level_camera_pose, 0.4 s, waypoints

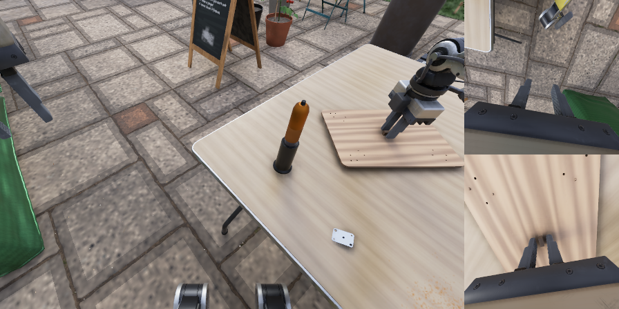R 433 411 405, 0 100 0, 0 0 -100, 21. L -290 197 214, 0 100 0, -77 0 -64, 40. Base. Head 0 52. Camera 441, 0 79 62, 100 0 0
R608603351500600500500500400021 L428549304500600500423500436040 B500500500 E500500

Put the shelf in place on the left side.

R608604351500600500501500400000 E499500
